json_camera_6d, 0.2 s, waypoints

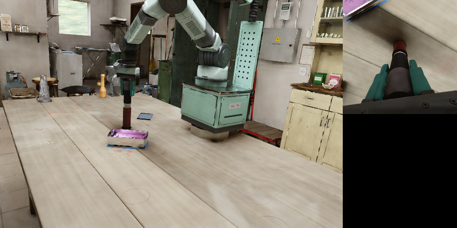R -208 -100 1218, -8 96 27, -96 -14 25, 36. Camera 420, 8 -96 -27
{"arm": {"position": [-0.208, -0.100, 1.218], "rotation": [-0.274, 0.237, -0.932, -0.959, -0.145, 0.245], "gripper": 0.036}}

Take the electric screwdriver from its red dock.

{"arm": {"position": [-0.206, -0.122, 1.211], "rotation": [-0.275, 0.236, -0.932, -0.958, -0.145, 0.246], "gripper": 0.000}}
